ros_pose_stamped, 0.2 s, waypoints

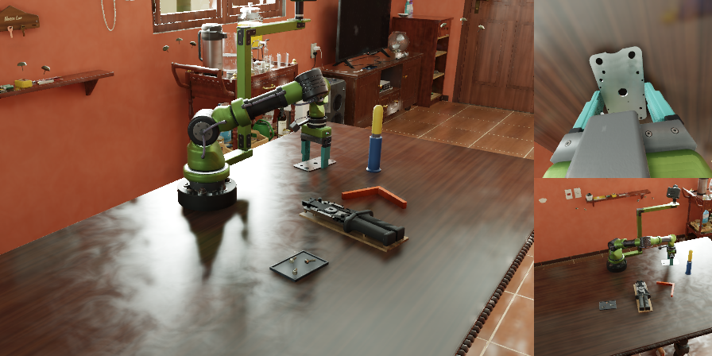R 99 437 16, 1 0 -100, 98 -20 0, 75. Camera 1021 -1156 658, -54 76 -36, 82 58 1
pose: {position: {x: 0.0994, y: 0.4370, z: 0.0158}, orientation: {x: 0.774, y: 0.633, z: 0.003, w: 0.000}}
gripper: {position: 0.0745}

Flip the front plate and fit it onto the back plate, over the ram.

pose: {position: {x: 0.1065, y: 0.4310, z: 0.0287}, orientation: {x: 0.760, y: 0.650, z: 0.003, w: 0.000}}
gripper: {position: 0.0645}
